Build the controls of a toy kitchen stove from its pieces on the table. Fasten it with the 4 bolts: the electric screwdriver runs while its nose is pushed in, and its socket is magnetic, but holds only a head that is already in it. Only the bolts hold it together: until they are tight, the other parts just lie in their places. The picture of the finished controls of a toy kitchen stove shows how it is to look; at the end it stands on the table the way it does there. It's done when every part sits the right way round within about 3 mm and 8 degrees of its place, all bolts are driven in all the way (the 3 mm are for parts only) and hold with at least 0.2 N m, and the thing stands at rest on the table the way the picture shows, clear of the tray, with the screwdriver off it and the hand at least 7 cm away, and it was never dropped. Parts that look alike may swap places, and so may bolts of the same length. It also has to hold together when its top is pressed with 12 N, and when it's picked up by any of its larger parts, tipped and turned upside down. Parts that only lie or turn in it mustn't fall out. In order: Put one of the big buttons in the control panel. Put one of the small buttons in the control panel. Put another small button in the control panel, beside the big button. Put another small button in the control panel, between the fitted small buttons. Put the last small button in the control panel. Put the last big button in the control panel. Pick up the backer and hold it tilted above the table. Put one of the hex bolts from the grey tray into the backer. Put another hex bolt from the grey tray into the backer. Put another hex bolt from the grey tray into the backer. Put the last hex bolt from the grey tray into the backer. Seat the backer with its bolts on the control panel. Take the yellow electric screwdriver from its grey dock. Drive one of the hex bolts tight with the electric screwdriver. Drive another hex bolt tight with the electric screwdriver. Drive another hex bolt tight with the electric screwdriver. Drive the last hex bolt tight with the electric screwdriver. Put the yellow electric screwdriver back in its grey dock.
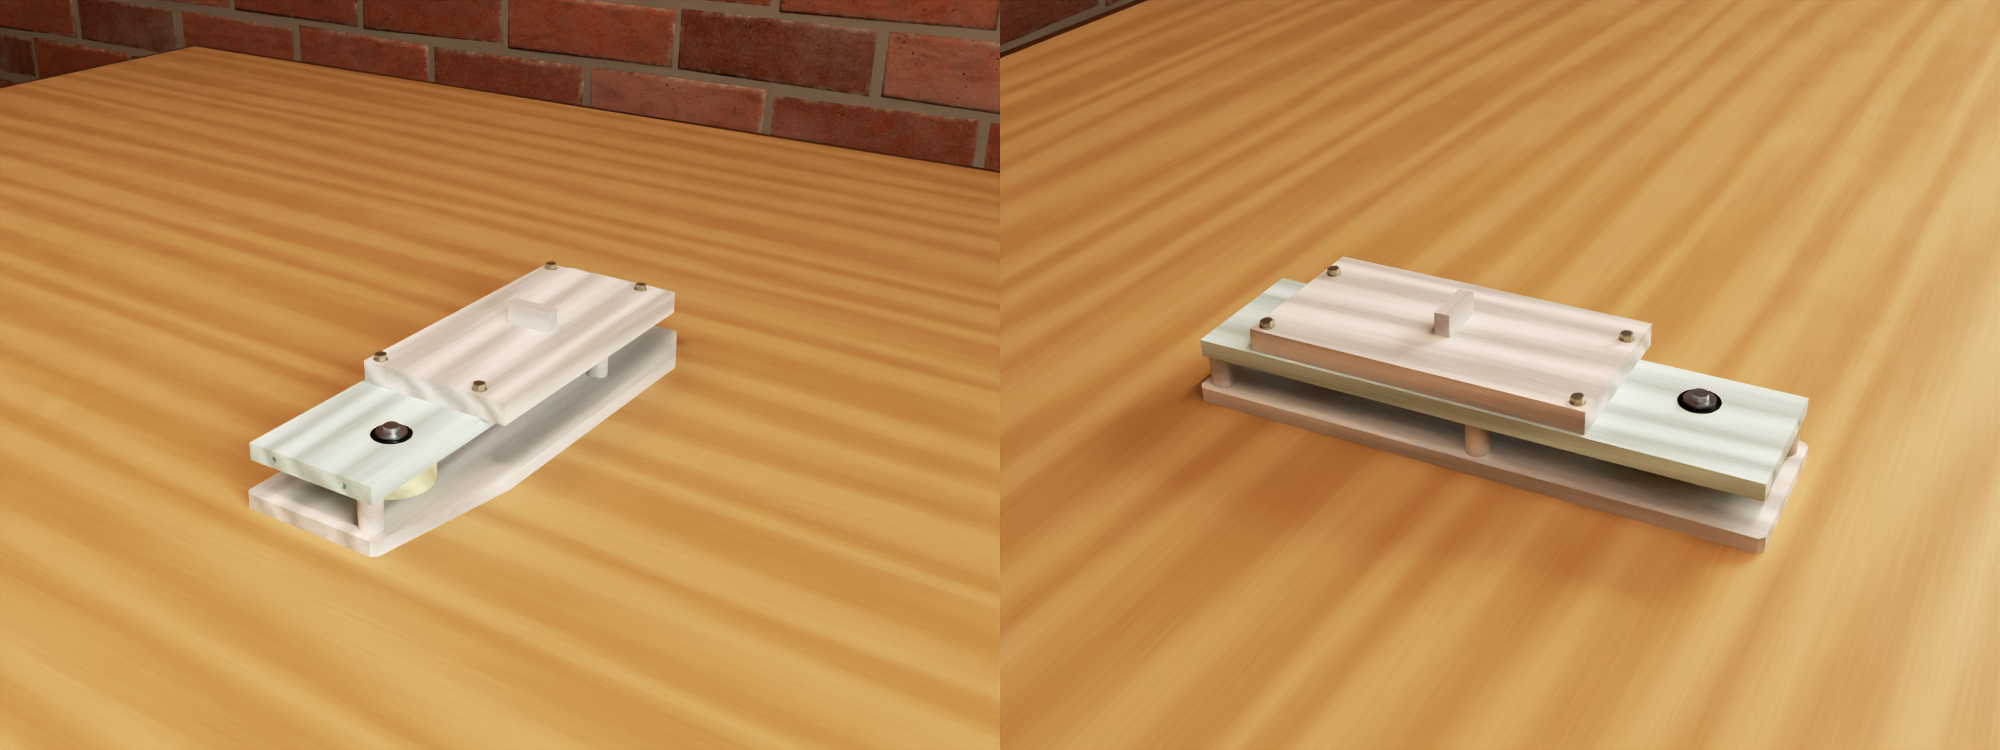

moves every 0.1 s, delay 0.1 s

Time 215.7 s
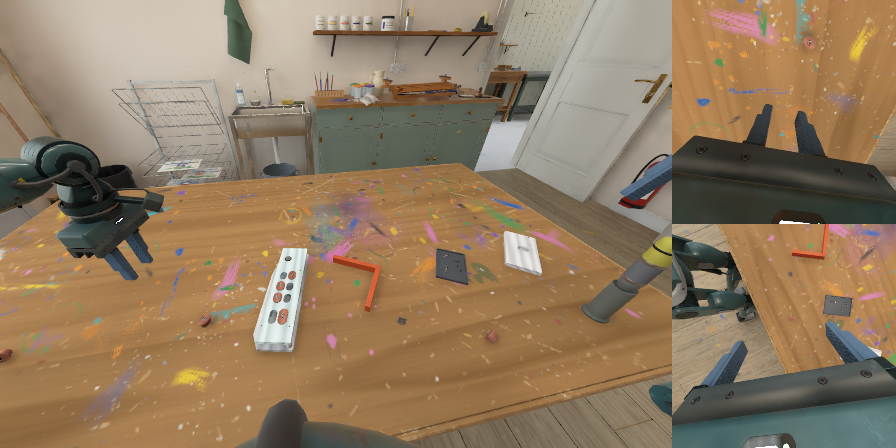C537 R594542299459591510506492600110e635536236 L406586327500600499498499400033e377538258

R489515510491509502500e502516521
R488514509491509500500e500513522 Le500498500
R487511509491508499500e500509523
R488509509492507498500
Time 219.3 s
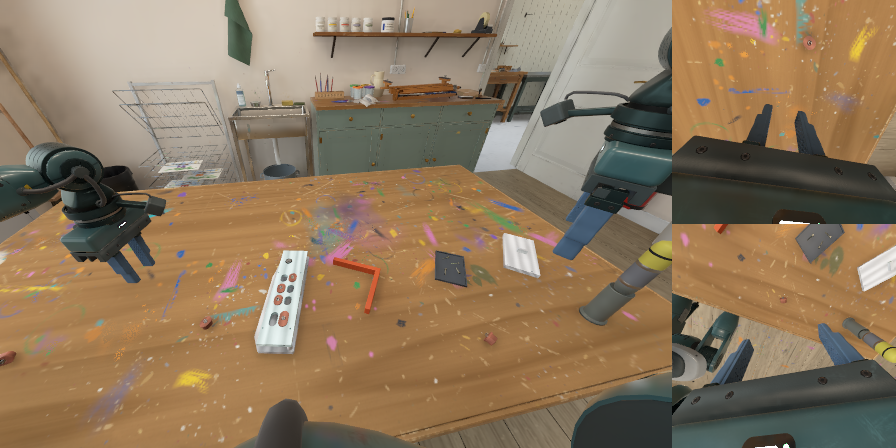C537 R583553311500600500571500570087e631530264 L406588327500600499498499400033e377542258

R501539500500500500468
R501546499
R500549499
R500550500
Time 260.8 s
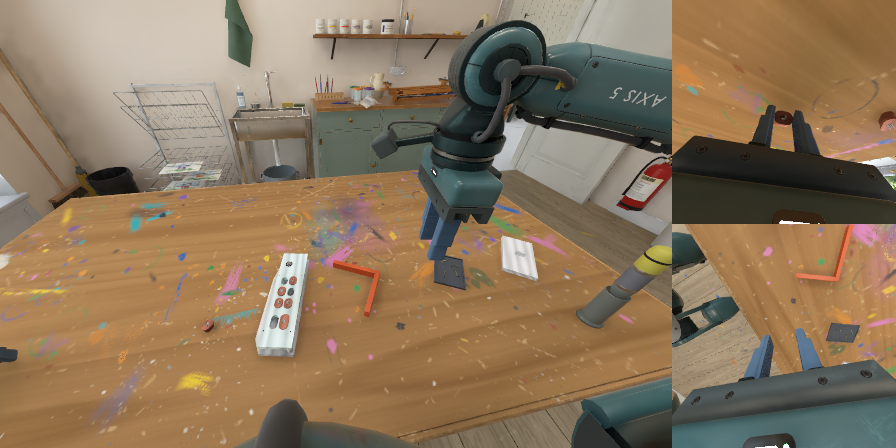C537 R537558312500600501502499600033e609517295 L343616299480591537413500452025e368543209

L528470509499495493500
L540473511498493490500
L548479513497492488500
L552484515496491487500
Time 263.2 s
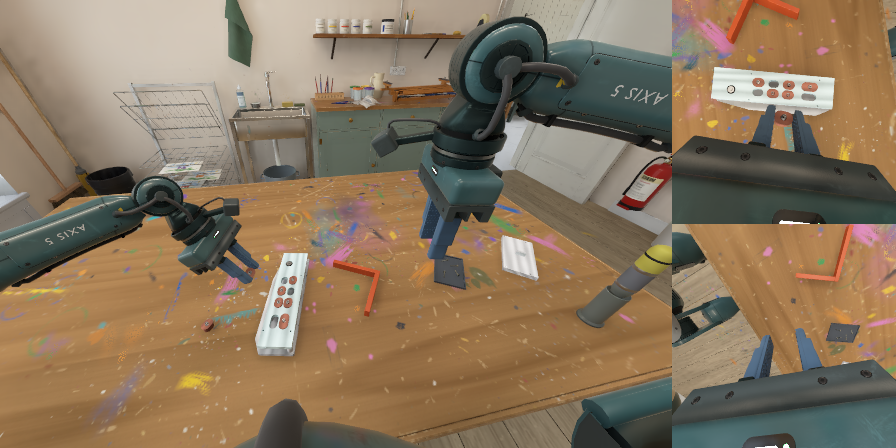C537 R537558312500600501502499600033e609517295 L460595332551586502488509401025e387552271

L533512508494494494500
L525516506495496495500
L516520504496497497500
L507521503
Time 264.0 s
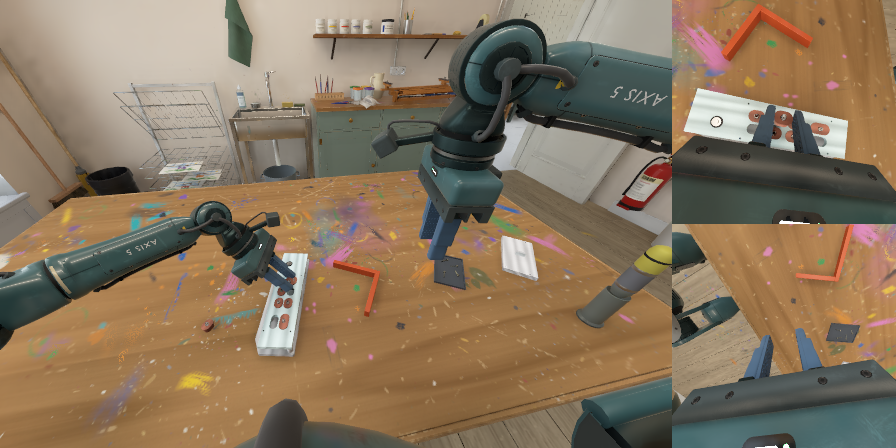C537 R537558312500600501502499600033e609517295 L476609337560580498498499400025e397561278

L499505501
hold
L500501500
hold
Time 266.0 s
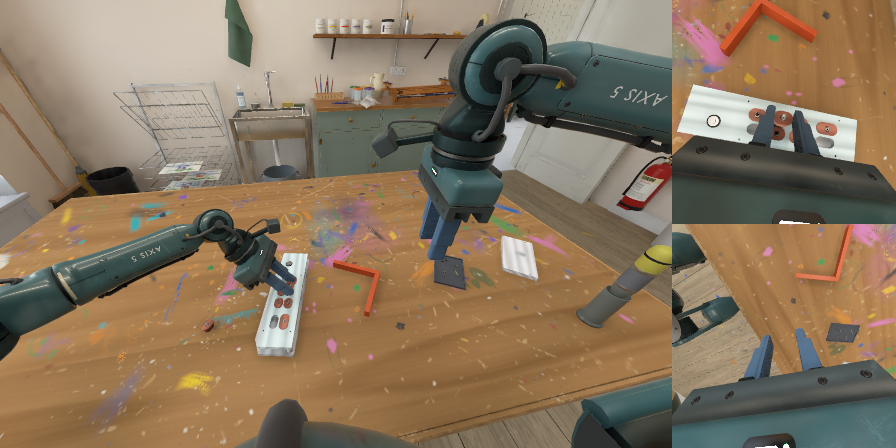C537 R537558312500600501502499600033e609517295 L476612337561580498498499400025e398563278

L500505501
L500504502
hold
L500502499
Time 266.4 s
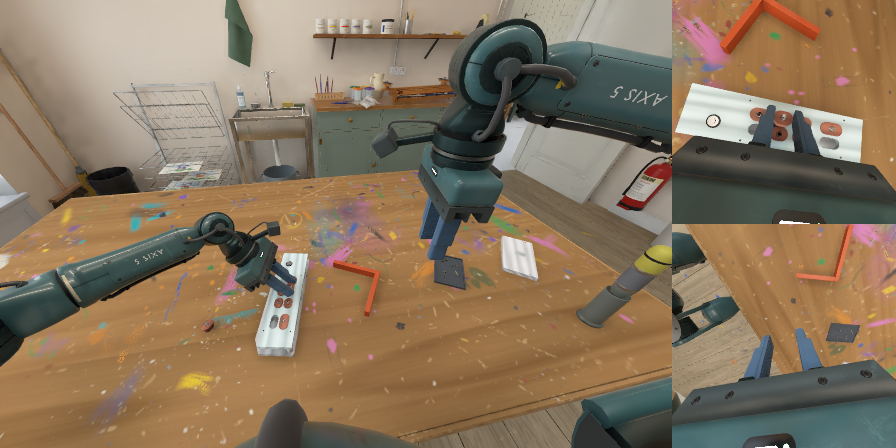C537 R537558312500600501502499600033e609517295 L476614338561579499498500400025e398564278

L501501498
L501501500
L502501502500500499500
L501500499500500495500
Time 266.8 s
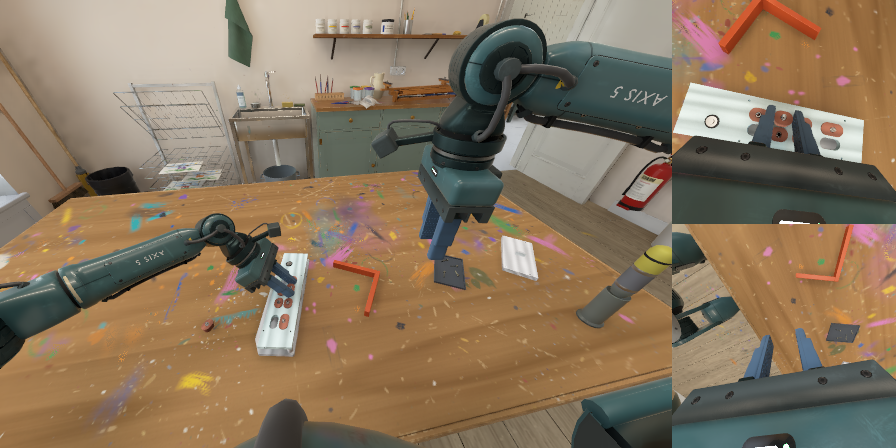C537 R537558312500600501502499600033e609517295 L476614338561579499498500400025e399564278

L500500498500500491500
L499500500500500489500
L499500502499500488500
L498500501499500488500
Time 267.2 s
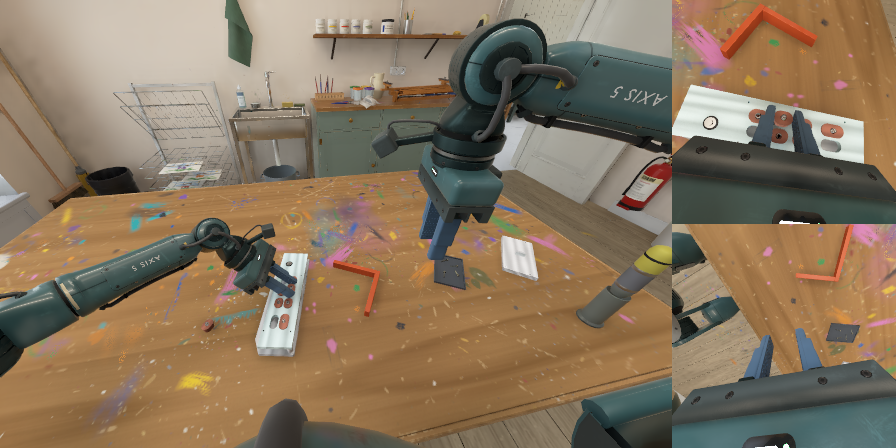C537 R537558312500600501502499600033e609517295 L476614338571571499498500400025e397569275

L498500500500500488500
L498500500500500489500
L499500500500500492500
L499502500500500496500
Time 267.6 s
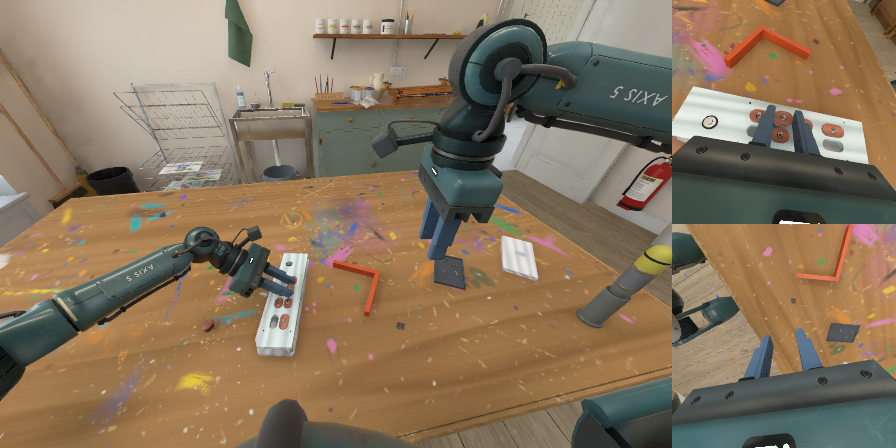C537 R537558312500600501502499600033e609517295 L475614338582558498498500400025e397574272

L499503501
hold
hold
hold
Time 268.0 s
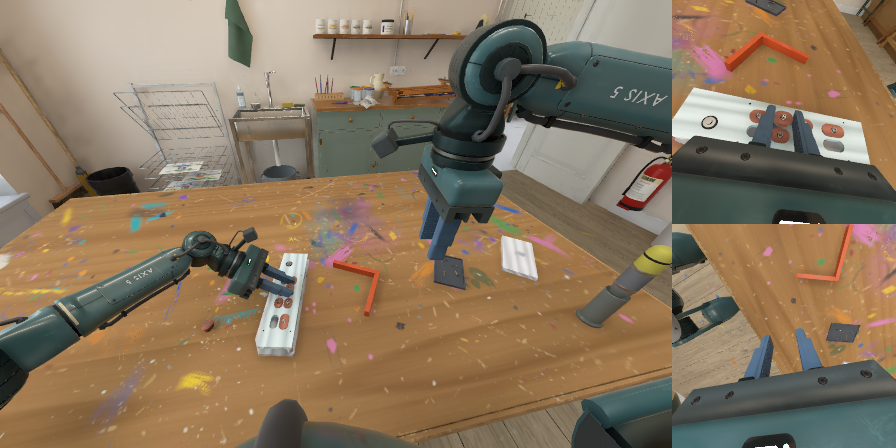C537 R537558312500600501502499600033e609517295 L475614338583555498498500400025e397575272

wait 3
L499502500500500503500
L499501500500500506500
L499499500500500508500
L500496501500500509500
L500495501500500510500
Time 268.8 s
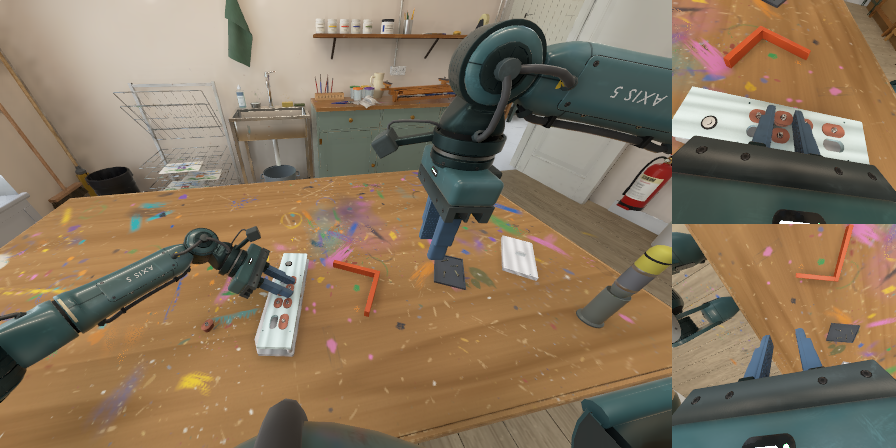C537 R537558312500600501502499600033e609517295 L475614338578562498498500400025e397571274

L500495500500500510500
L500495500500500509500
L501496500500500508500
L501496500500500507500
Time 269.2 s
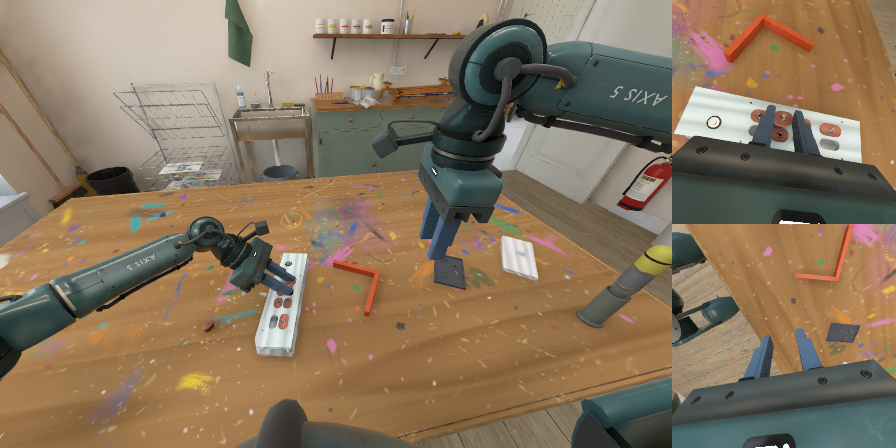C537 R537558312500600501502499600033e609517295 L475612338569572498498500400025e397566276

L501496500500500506500
L500498500500500505500
L500499500500500504500
hold
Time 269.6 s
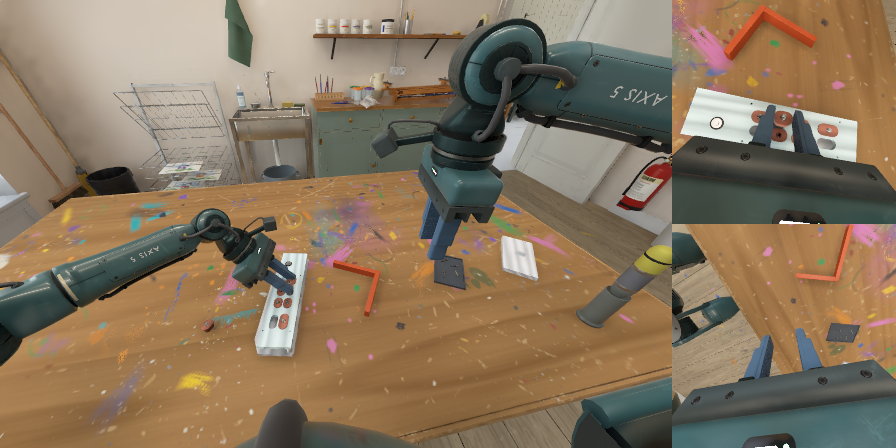C537 R537558312500600501502499600033e609517295 L475611338563578498498499400025e398563278

L501499500500500501500
hold
hold
hold
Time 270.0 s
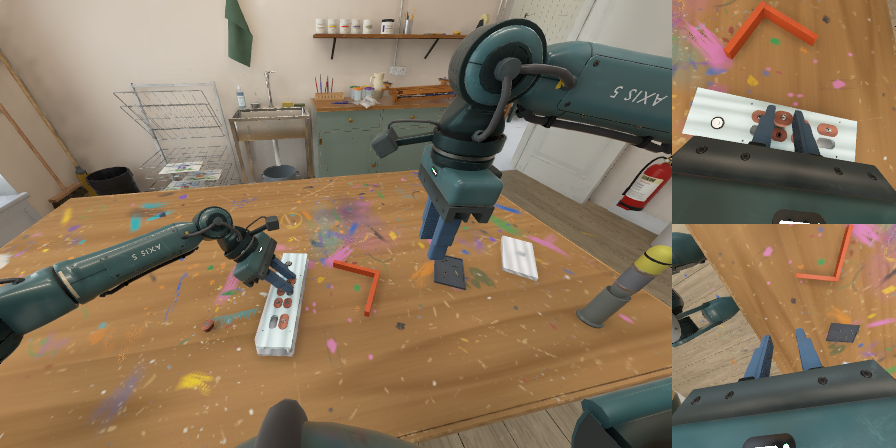C537 R537558312500600501502499600033e609517295 L476611338562579498498499400025e398563278

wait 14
L500501499
L499504499
L499506500500500501500
L500506500
L501505500
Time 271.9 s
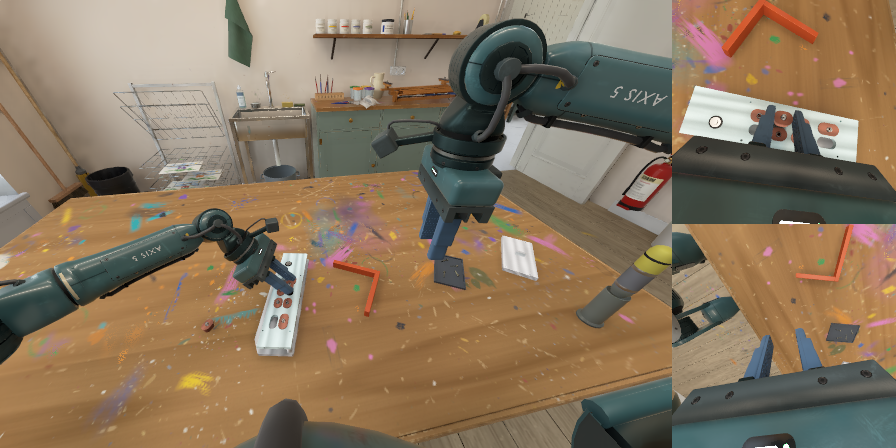C537 R537558312500600501502499600033e609517295 L476612338561579498498499400025e398563278

L501504501
L500503501
L501503499
L501502497
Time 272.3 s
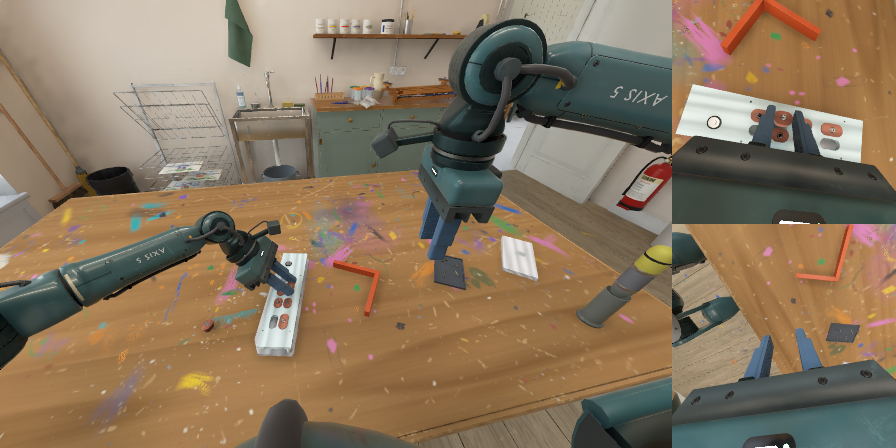C537 R537558312500600501502499600033e609517295 L476614338561579498498499400025e399564278

L501501500
L501501503
L501500502500500497500
L500500498500500493500
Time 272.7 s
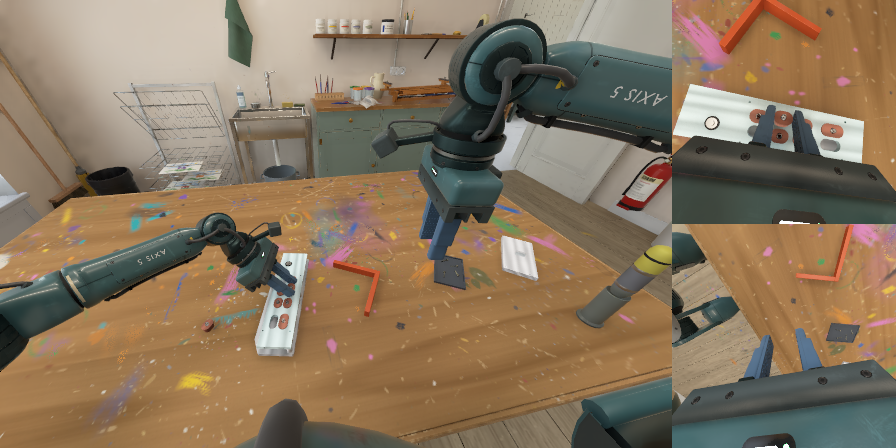C537 R537558312500600501502499600033e609517295 L476614338561579498498499400025e399564279

L498500498500500490500
L498500501500500489500
L498500502500500488500
L499500500500500488500
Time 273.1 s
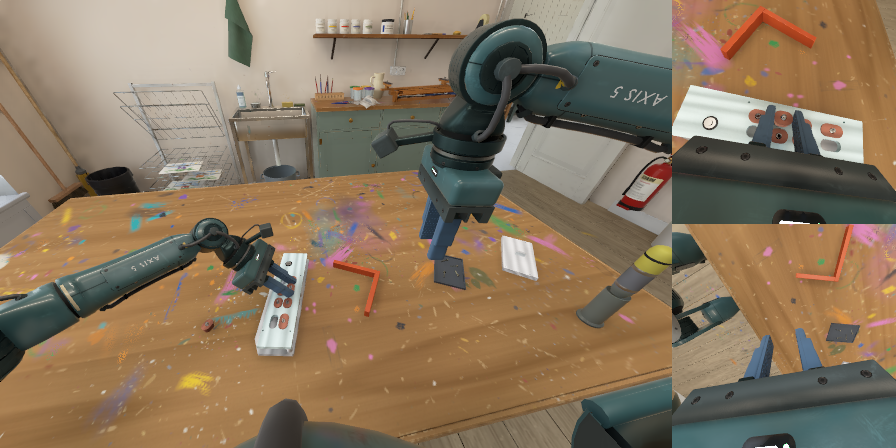C537 R537558312500600501502499600033e609517295 L476614338572570498498500400025e397570275

L498500499500500489500
L498501500500500490500
L499502500500500493500
L499503500500500497500
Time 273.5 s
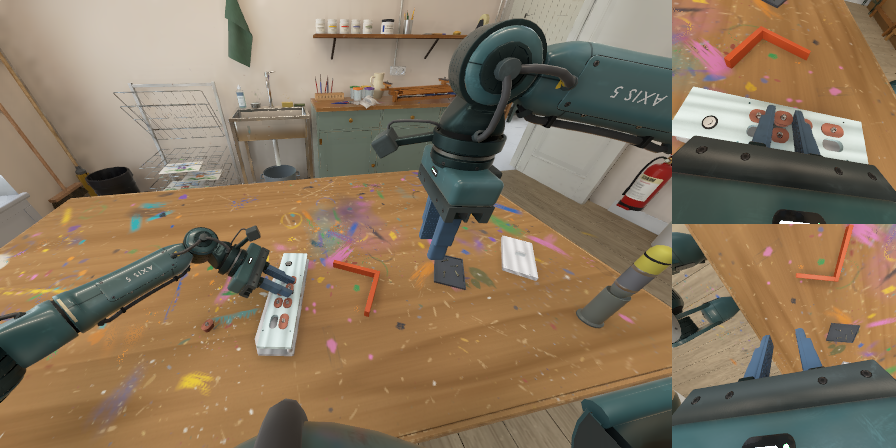C537 R537558312500600501502499600033e609517295 L475614338582557498498500400025e397574272

hold
hold
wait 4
L499503499500500501515
L499503500500500501508
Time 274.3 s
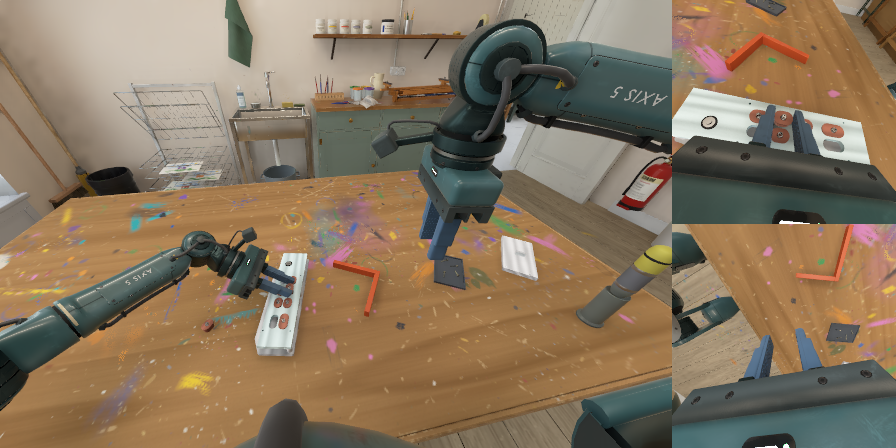C537 R537558312500600501502499600033e609517295 L475614338583555498498500400025e397575272

hold
hold
hold
hold
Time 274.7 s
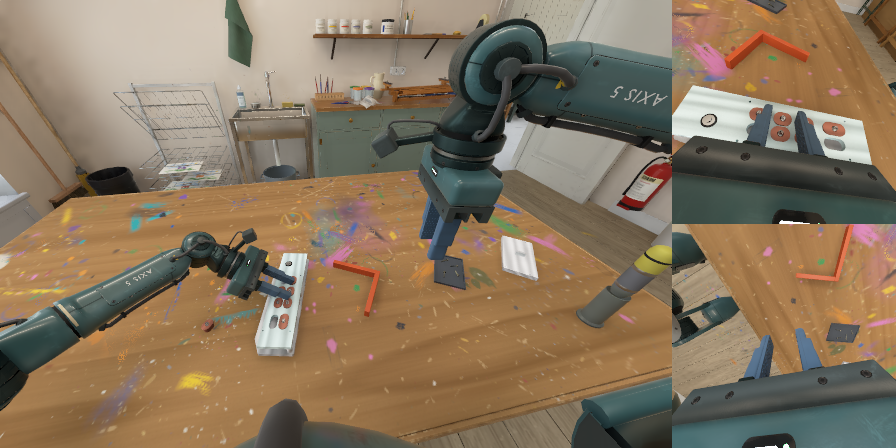C537 R537558312500600501502499600033e609517295 L475615338583556498498500400033e397575272

hold
hold
hold
hold
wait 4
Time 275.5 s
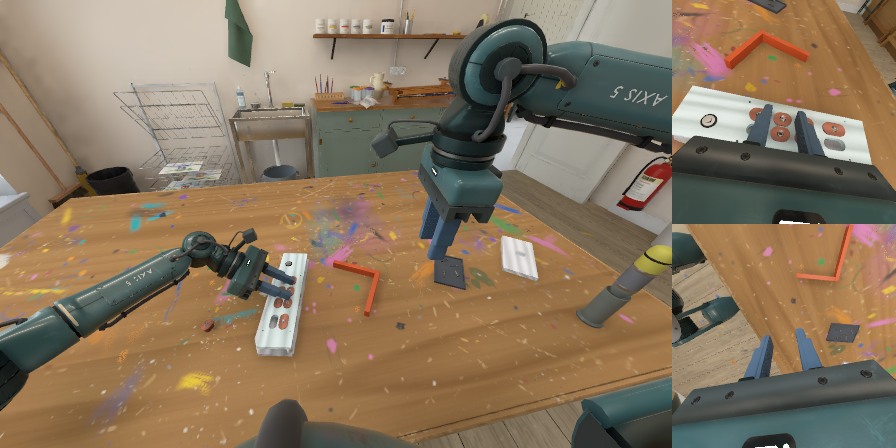C537 R537558312500600501502499600033e609517295 L475615338583556498498500400033e397575272

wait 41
L500500500
L498496500
L494489499
L488481500500500501500e491486498
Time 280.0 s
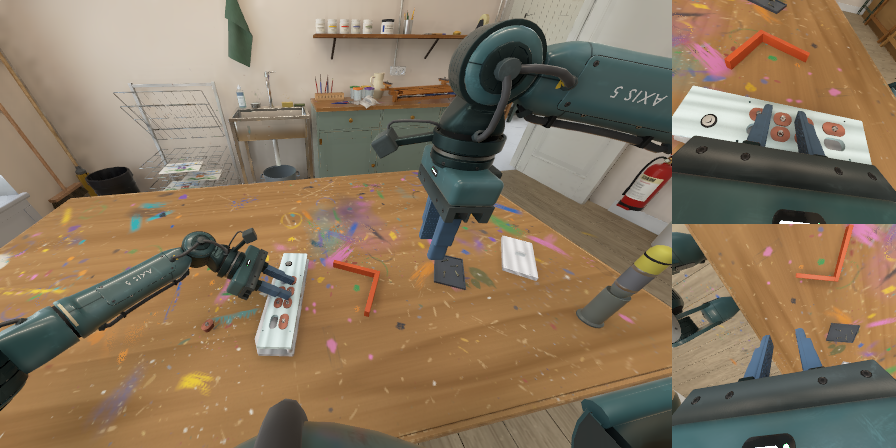C537 R537558312500600501502499600033e609517295 L474614338583556498498500400033e396574271

L482475500500500502517
L477474498501501506500
L474478494503503511500
L470483490504504517500
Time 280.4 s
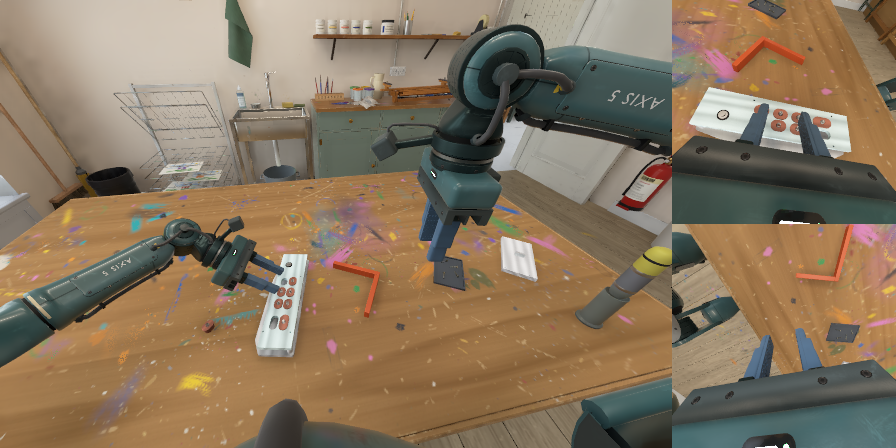C537 R537559312500600501502499600033e609518295 L466605337579561498497501400050e391566270

L466489486505505522500
L463494483506506525500
L462497481506507527500
L461498481504508528500
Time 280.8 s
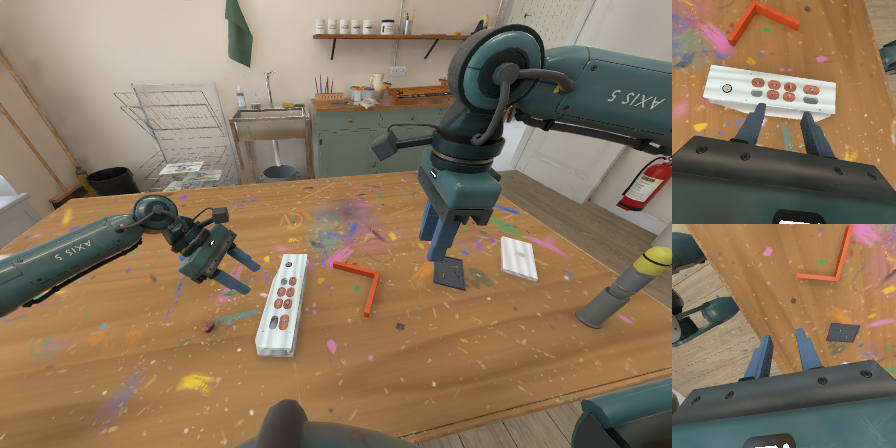C537 R537559312500600501502499600033e609518295 L454601332560580499489506401050e385558267

L461499482503509528500
L463501484503508526500
L466502486502507523500
L472505488501506519500
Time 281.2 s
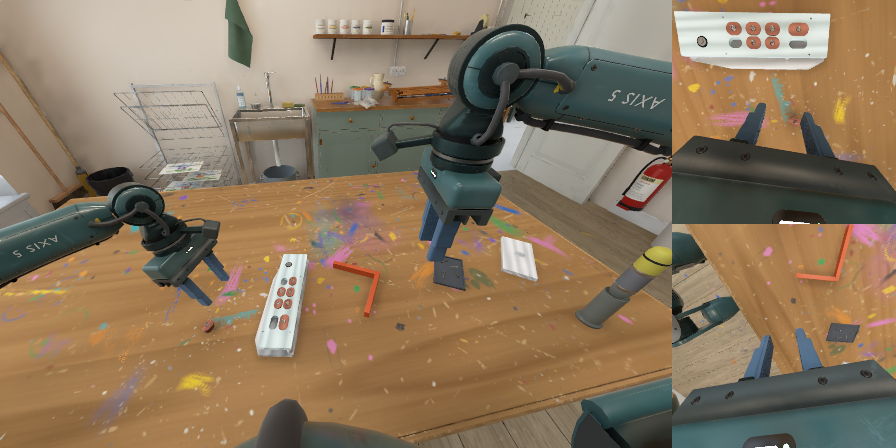C537 R537559312500600501502499600033e609518295 L437600324520598500474505403050e381549263

L478508491500505515500
L485513494500504510500
L492516497500502506500
L497516498
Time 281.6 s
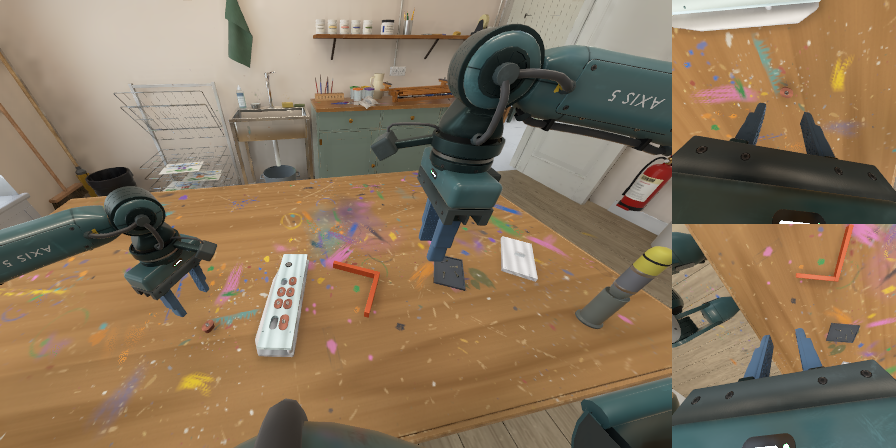C537 R537559312500600501502499600033e609518295 L429604320501600499467500405050e380549262

L499512498
L499507499
hold
hold
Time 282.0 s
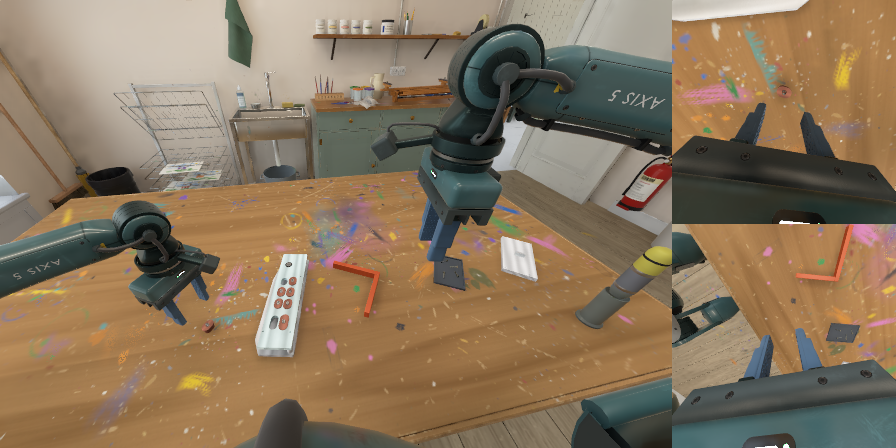C537 R537559312500600501502499600033e609518295 L428609320500600499468499405050e380550262

hold
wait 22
L500501500500500500490
L502506500500501500500e501498502
L504512500500502500500
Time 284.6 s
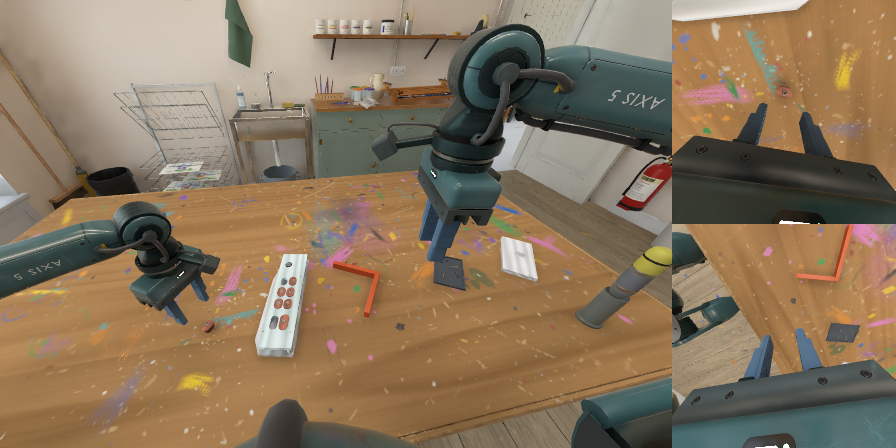C537 R537559312500600501502499600033e609518295 L428610320500600499467499406040e380549262

L506518499500502500500
L506522498500502500500
L504522498
L502519499500501500500
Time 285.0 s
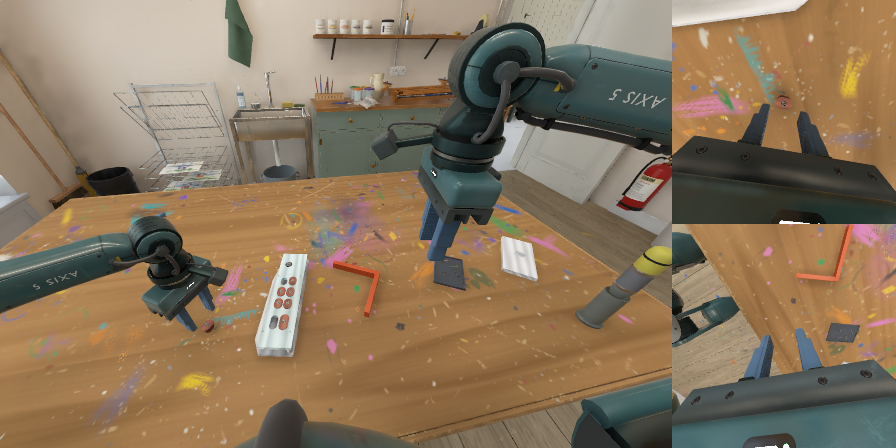C537 R537559312500600501502499600033e609518295 L430618319500600499465499406040e381552264

L501516499
L501512501
L500508501
L500505501
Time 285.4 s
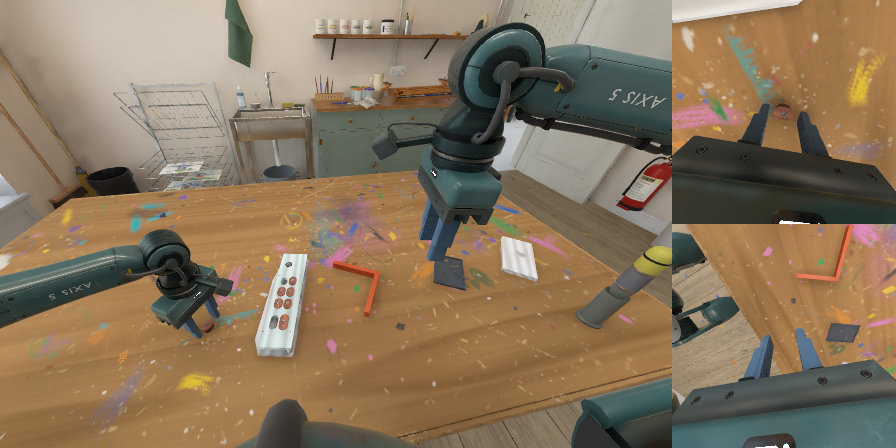C537 R537559312500600501502499600033e609518295 L431623319500600499464499407040e382555264

L500502500
hold
hold
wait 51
L500500500500500500460
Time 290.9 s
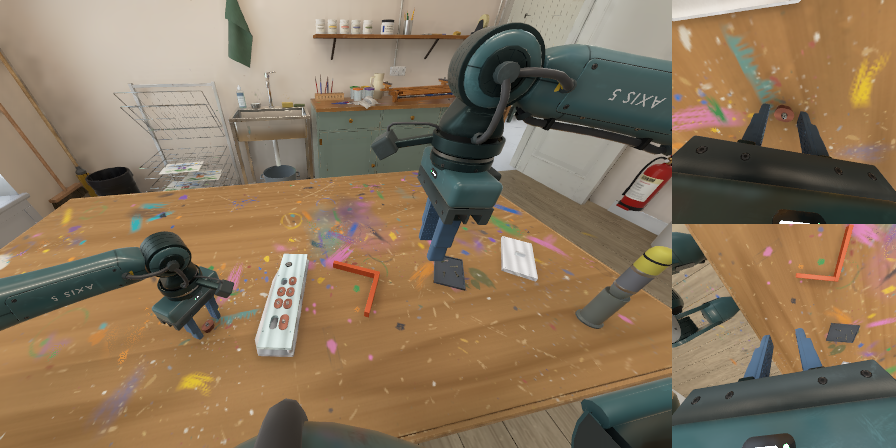C537 R537559312500600501502499600033e609518295 L431624319500600499464499407040e382555264

hold
hold
hold
hold
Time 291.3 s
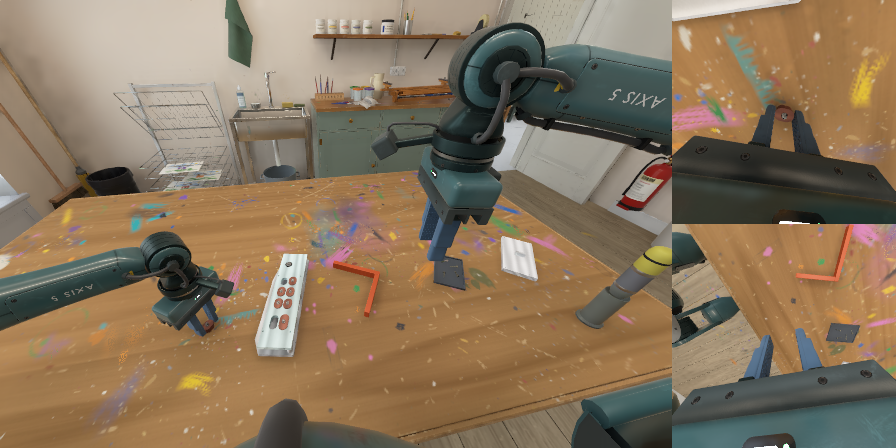C537 R537559312500600501502499600033e609518295 L431624319500600499464499407025e382555264

L500496500
L500490501
L499479501
L499470500
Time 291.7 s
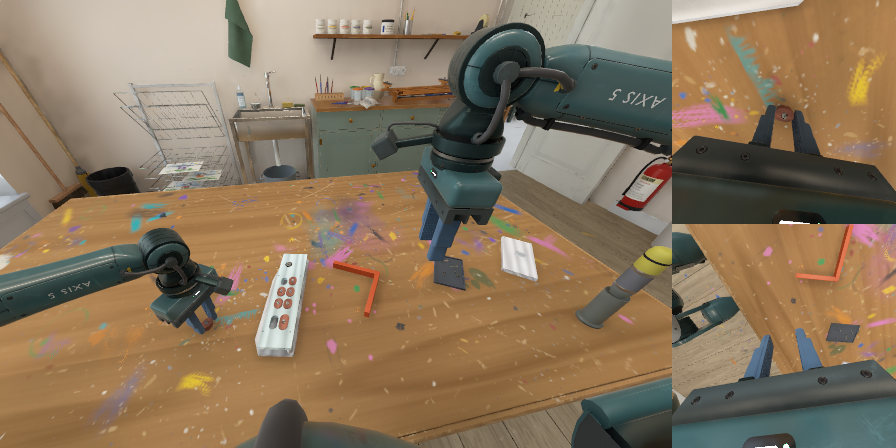C537 R537559312500600501502499600033e609518295 L431619319500600499464499407025e382553264

L503466501500499499500
L509466505500498498500
L517470512499495496500
L525476518499493494500
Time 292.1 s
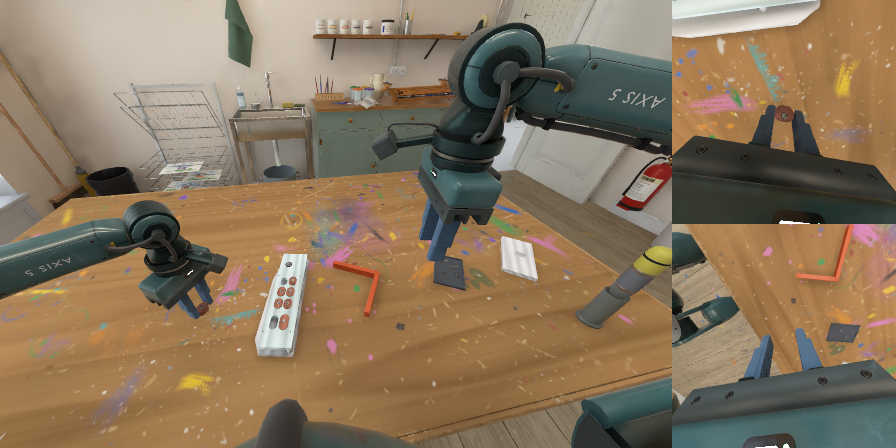C537 R537559312500600501502499600033e609518295 L434606322503600499468500405025e383549266

L533482523499491492500
L539485526499489491500
L542489528499489491500
L541493528498489491500
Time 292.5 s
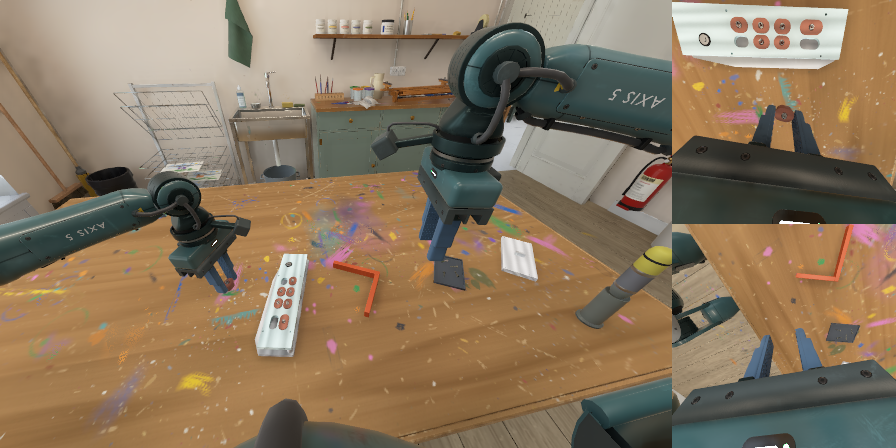C537 R537559312500600501502499600033e609518295 L449599332515599498482501402025e392548276

L537496526498490491500
L533497522498491492500
L528500519499492493500
L524505518499493494500
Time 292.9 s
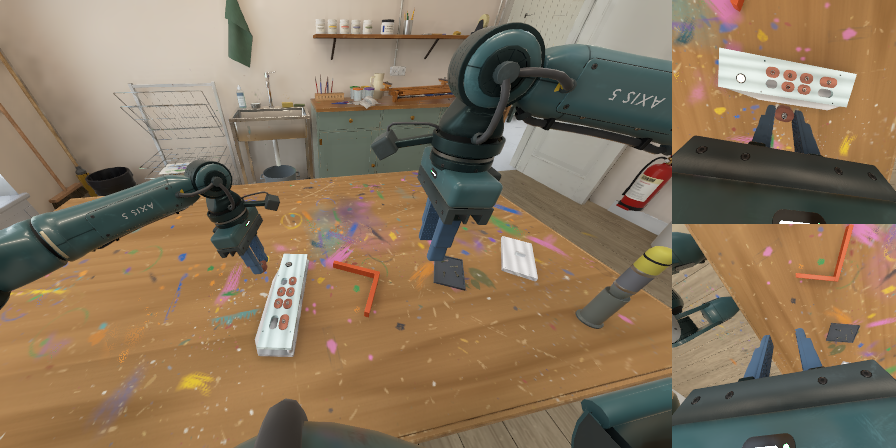C537 R537559312500600501502499600033e609518295 L463598342526596498495499400025e402550284

L517512514499495496500
L511518510499497497500
L504522505500498499500
L500522502
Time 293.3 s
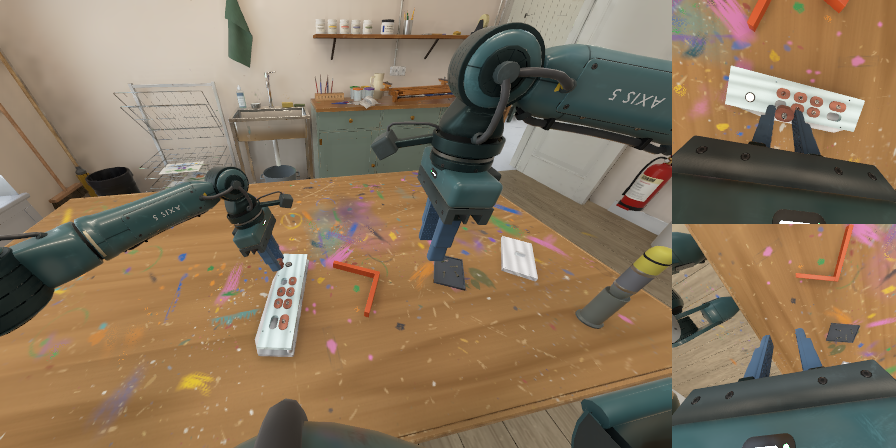C537 R537559312500600501502499600033e609518295 L468604346531595498500498400025e407554287

L499519500
L499515500
L500511499
L500508499e499500500
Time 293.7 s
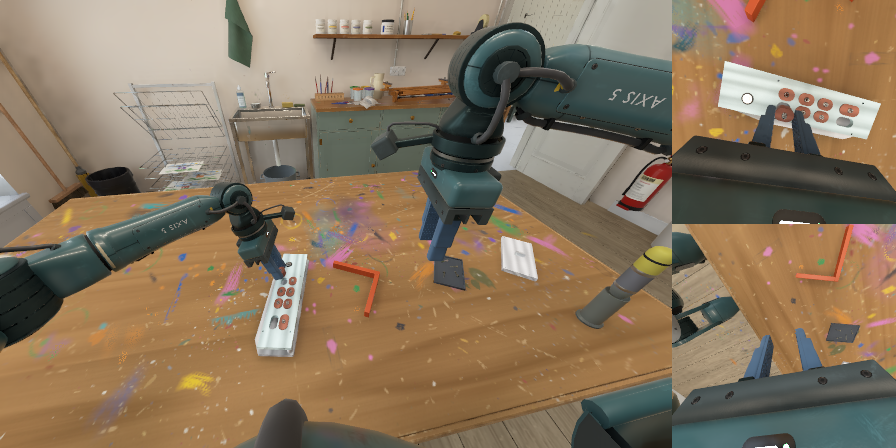C537 R537559312500600501502499600033e609518295 L468611346531595499501498400025e407557286

L501505499
hold
hold
hold
hold
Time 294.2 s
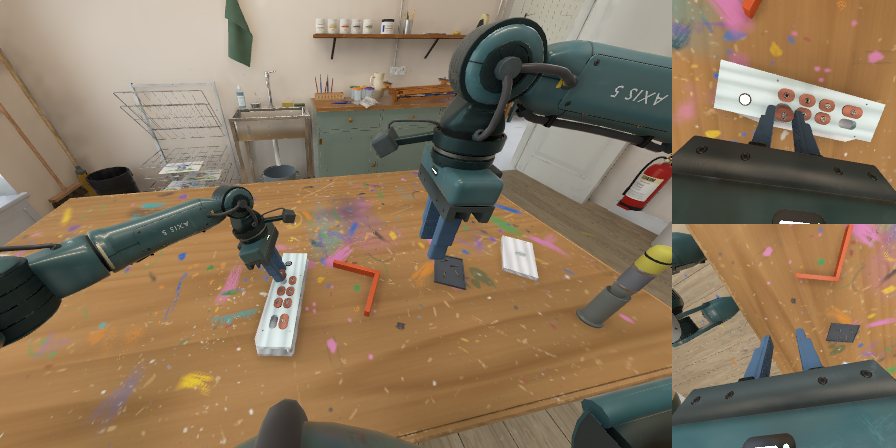C537 R537558312500600501502499600033e609517295 L468612346531595499501498400025e407556286

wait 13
L500502500501500499500
L500505500
L500506500501500499500
L500506500
L500505500
